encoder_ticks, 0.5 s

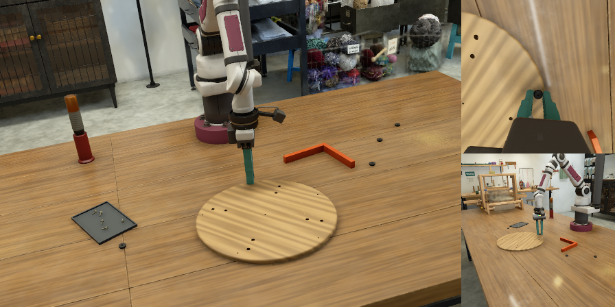R joints 3 37 116 -8 31 97, 358 -19 33, 0 0 -100, -95 32 0, 15. Camera 1395 -280 634, -88 19 -45, 25 96 -10
2081,2469,3368,1956,2403,3153,15

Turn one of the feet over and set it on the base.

2074,2483,3363,1960,2392,3162,13
